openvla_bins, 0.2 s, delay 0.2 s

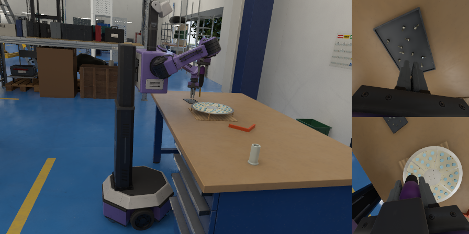R 187 -311 1874, -6 85 53, 99 10 -4, 37. L 139 -171 2213, -11 99 13, 97 14 -18, 8. Base. Camera 523, 8 -95 -29

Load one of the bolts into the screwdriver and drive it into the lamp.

128 128 128 128 128 128 0 128 129 129 128 129 128 24 128 128 128
